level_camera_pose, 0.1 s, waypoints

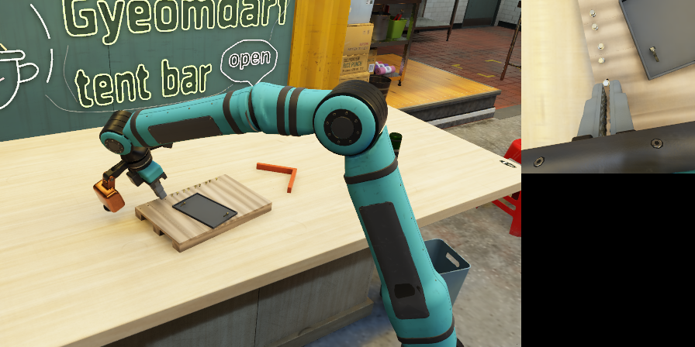R -225 670 1110, 31 90 31, 69 1 -72, 6. Base. Camera 725, 3 47 88, 100 -7 0
R444668527531590531569501428006 B500500500

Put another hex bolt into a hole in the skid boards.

R444669528531590531569501428000 B500499500
